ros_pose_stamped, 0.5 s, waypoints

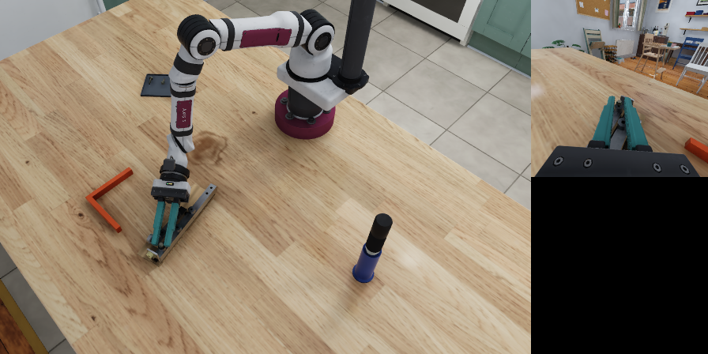R 543 70 50, 74 62 -27, 64 -77 0, 17. Camera 710 585 940, -41 -43 -80, -72 69 0
pose: {position: {x: 0.5425, y: 0.0700, z: 0.0503}, orientation: {x: -0.748, y: -0.271, z: -0.570, w: 0.205}}
gripper: {position: 0.0168}

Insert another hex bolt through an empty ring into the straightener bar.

pose: {position: {x: 0.5360, y: 0.0598, z: 0.0638}, orientation: {x: -0.755, y: -0.275, z: -0.559, w: 0.205}}
